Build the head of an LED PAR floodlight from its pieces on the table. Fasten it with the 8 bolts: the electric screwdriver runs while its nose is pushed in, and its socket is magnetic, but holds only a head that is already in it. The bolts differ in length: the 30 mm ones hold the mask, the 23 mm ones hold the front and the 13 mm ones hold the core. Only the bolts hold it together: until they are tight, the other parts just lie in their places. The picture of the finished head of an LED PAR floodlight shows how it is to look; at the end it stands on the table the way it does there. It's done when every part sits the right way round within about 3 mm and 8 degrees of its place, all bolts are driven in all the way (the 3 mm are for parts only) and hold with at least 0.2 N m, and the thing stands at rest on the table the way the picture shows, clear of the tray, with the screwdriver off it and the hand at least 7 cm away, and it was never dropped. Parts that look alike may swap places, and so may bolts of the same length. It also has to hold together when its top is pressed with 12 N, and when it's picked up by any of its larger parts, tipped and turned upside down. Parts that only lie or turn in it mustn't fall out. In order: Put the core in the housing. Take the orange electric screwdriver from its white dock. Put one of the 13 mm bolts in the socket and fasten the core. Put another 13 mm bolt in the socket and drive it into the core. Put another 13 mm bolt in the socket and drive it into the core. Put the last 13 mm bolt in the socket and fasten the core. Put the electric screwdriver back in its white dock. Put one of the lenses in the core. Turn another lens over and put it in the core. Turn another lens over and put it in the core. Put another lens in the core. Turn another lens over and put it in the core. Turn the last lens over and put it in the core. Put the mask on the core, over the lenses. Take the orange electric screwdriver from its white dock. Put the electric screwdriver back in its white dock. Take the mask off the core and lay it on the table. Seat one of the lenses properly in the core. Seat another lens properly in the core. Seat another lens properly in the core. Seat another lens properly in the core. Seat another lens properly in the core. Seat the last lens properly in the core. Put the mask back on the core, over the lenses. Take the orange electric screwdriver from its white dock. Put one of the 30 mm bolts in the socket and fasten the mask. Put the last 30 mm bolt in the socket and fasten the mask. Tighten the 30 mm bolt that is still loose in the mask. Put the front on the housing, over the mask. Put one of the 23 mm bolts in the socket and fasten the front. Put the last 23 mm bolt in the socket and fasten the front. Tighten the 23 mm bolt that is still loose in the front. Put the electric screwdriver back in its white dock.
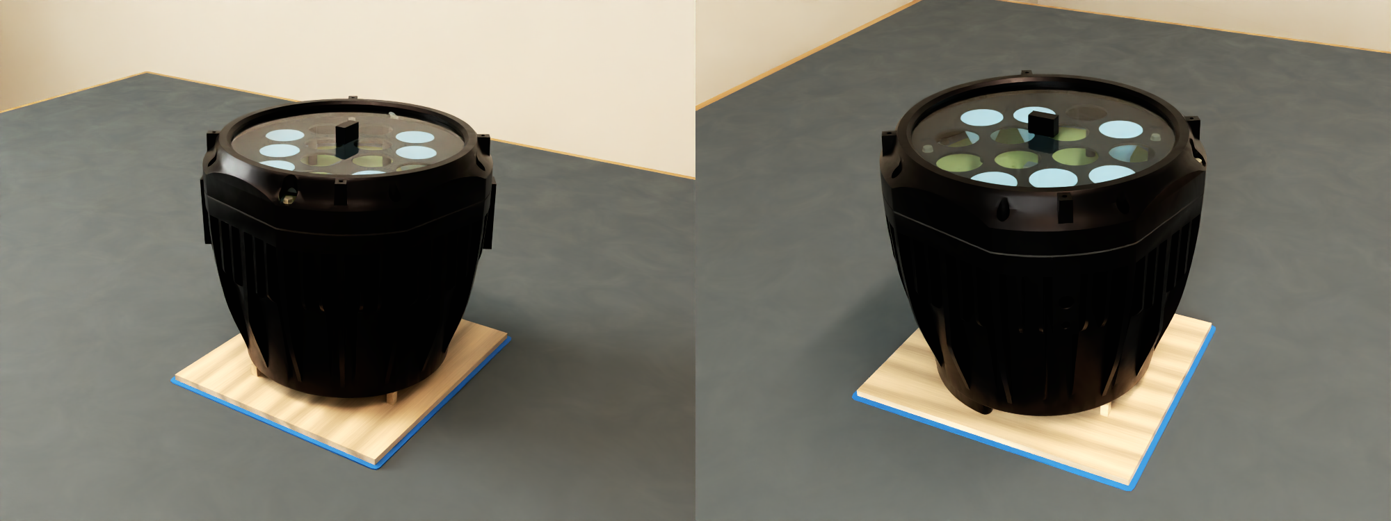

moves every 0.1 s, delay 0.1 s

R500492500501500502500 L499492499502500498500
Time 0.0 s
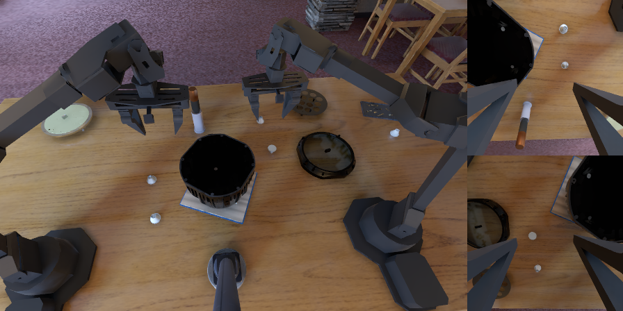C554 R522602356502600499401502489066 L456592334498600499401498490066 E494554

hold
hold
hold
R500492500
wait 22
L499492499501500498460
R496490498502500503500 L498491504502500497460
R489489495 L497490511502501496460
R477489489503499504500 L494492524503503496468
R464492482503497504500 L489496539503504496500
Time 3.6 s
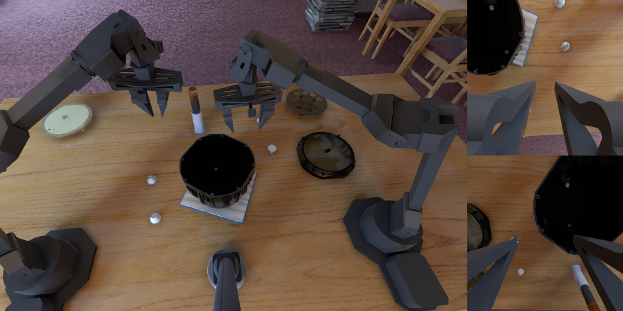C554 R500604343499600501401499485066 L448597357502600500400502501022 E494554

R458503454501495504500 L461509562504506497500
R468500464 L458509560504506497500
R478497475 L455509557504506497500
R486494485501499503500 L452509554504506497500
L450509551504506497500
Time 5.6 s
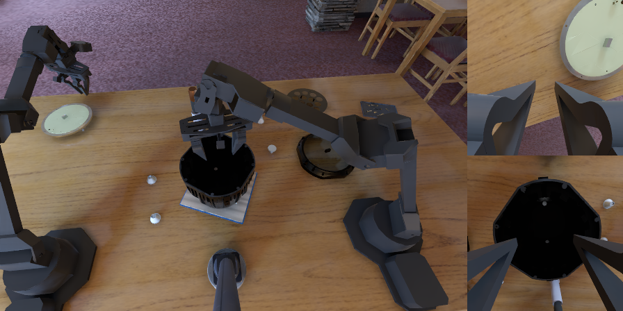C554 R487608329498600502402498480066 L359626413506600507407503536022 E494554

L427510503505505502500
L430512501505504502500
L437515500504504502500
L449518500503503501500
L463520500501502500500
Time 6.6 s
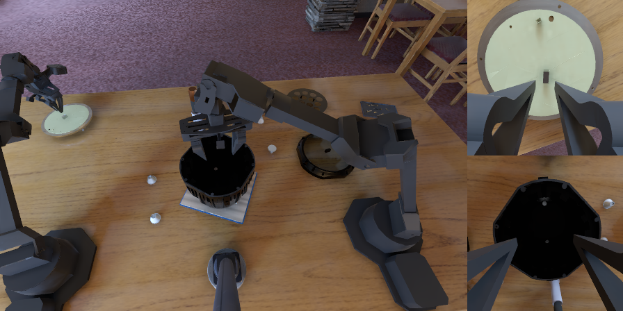C554 R487608329498600502402498480066 L326647413507600505410504543022 E494554

hold
hold
hold
hold
hold
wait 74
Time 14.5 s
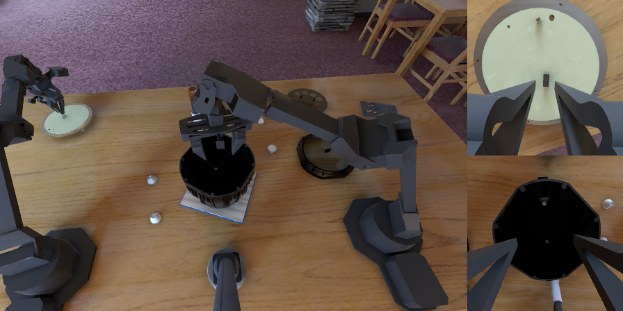C554 R487608329498600502402498480066 L326648413507600504410505544022 E494554

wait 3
L497488500503498501500
L497489500503497501500
L496487500503497501500
L496481502
L495481503
L495484503
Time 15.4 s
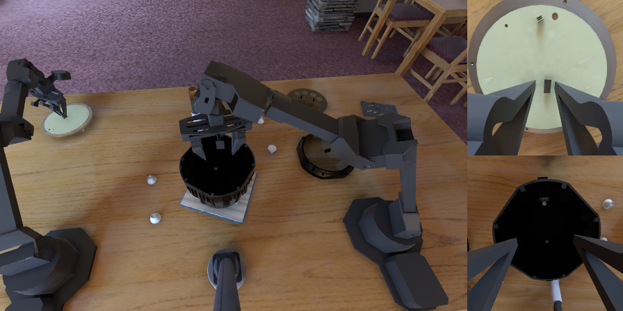C554 R487608329498600502402498480066 L326652412508600503410506542022 E494554

L495486502
L496487502
hold
hold
hold
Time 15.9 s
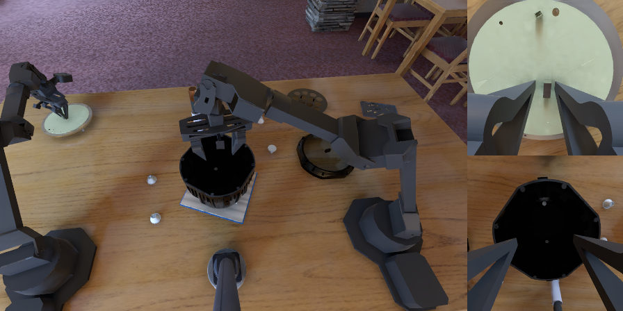C554 R487608329498600502402498480066 L326655412508600502409506542022 E494554

L495476503505499502478
hold
hold
L496476502
hold
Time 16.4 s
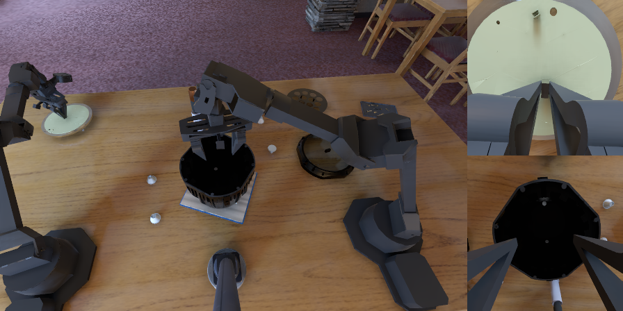C554 R487608329498600502402498480066 L325655412508600503409506542008 E494554

hold
hold
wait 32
R502485496502498504500 L497469502505500502500
R506477492505496506500 L498458503507500502500
R511468487510492509500 L500450502508500503500
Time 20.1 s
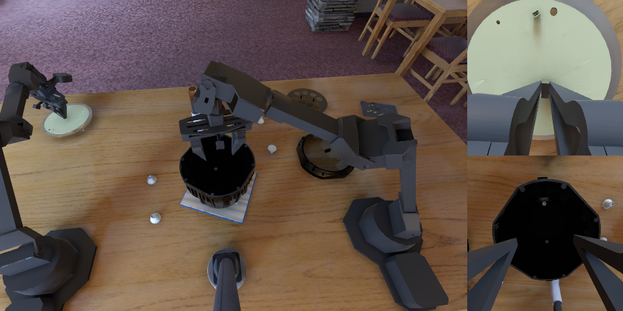C554 R487608329498600502402498480066 L326655412508600503409506542008 E494554

R516458480514489512500 L504446500508501503500
R524454474519484515500 L510440499509502503500
R533452470525478517500 L516432499510503503500
R542453470529473519500 L527422500511505504500
R492499508494506499500 L497485505504500501500
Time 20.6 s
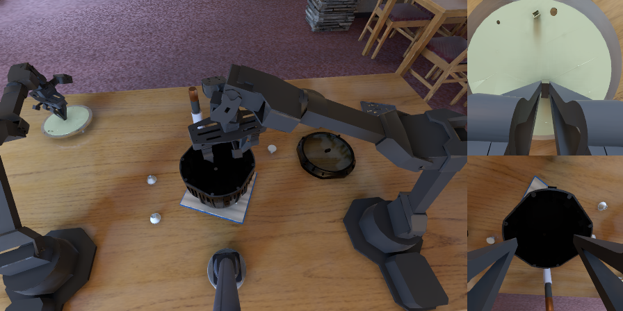C554 R493599322486597519407494464066 L327654410509600501409508542008 E494554

hold
hold
R489508523 L490488505
hold
hold
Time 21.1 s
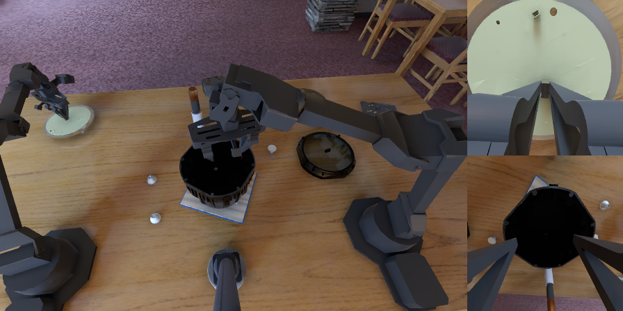C554 R492601325490598515405495470066 L329654410509600500410508543008 E494554

hold
hold
L491485504
hold
hold
hold
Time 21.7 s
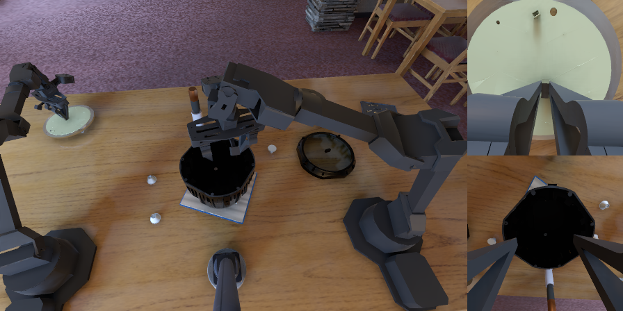C554 R491601325490598515405495470066 L329654410509600500410508543008 E494554

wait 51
L492485503504499502500
L492482503505499503500
L492478503507499504500
L494477502508499504500
L495477500508499504500
L496477497
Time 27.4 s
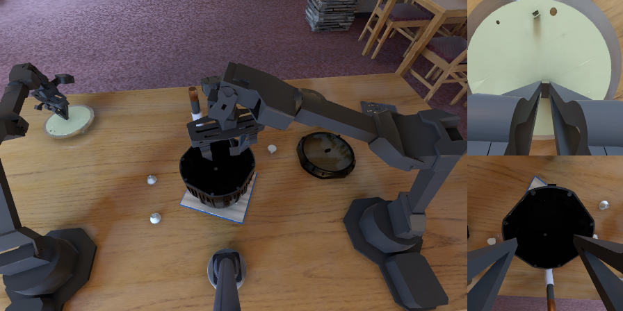C554 R491601325490598515405495470066 L328655410508600503410506542008 E494554

L497477494507499504500
L498478490
L500478487
L501479484
L502480481504499502500
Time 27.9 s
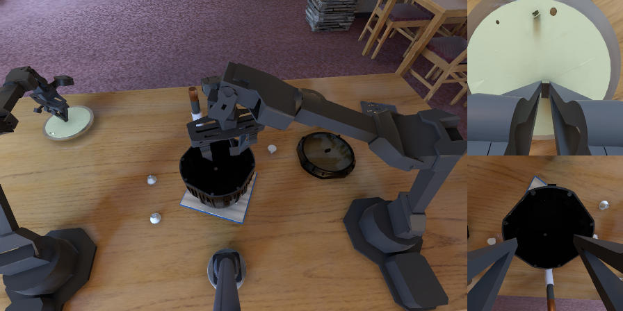C554 R491601325490598515405495470066 L329654407506600506409503542008 E494554

L502480481
L501480482
L500480486
L499480490
L498472494505499502500
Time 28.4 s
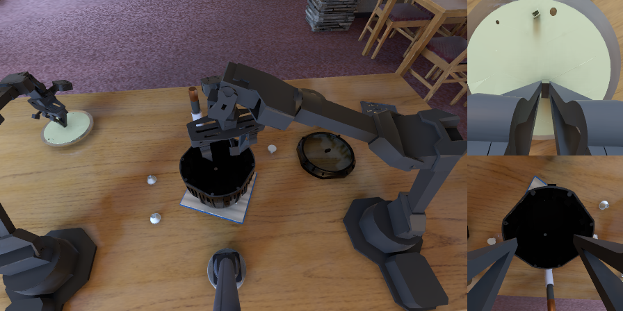C554 R491601325490598515405495470066 L332655399506600506409503541008 E494554

L497461498507499502500
L496454498
L496449497508499503500
L498446494
L499446492
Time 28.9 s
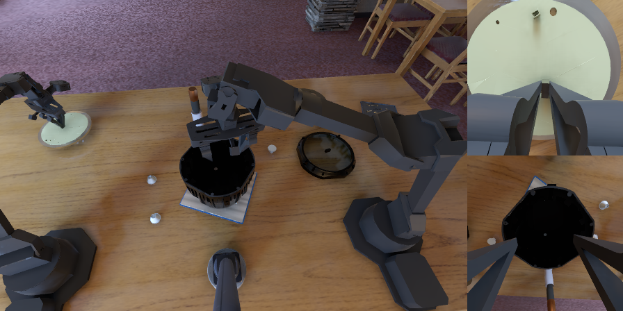C554 R491601325490598515405495470066 L332650396506600507409503541008 E494554

L500445490
L501445489
L501449490
L500456493
L499463496
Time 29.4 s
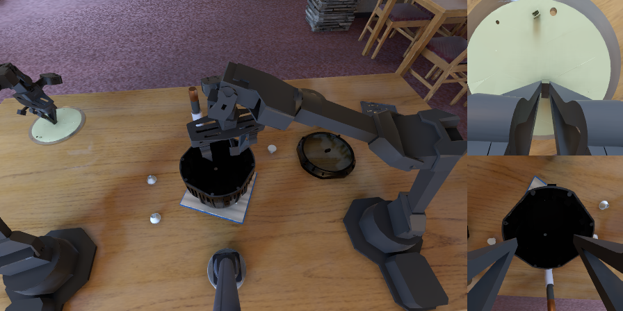C554 R491601325490598515405495470066 L334641392505600507409502541008 E494554

hold
L497471501506499502500
hold
hold
hold
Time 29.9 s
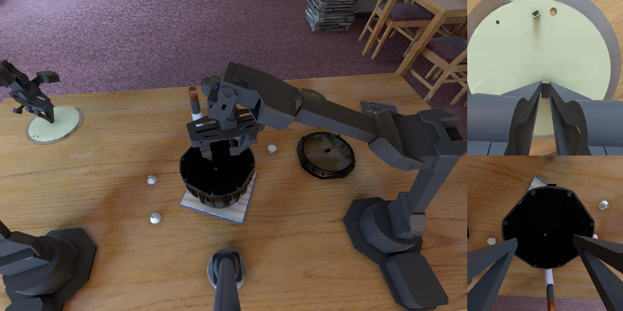C554 R491601325490598515405495470066 L334639391506600507409502541008 E494554

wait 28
R502486497501499504500 L500471503507500502500
R505479496503497506500 L506470504507502502500
R513472490509492509500 L517467504508505503500
R523463482515486513500 L531464503508508503500
R533460475522479516500 L547461502508512503500
R541462471526473518500 L558458500508514503500
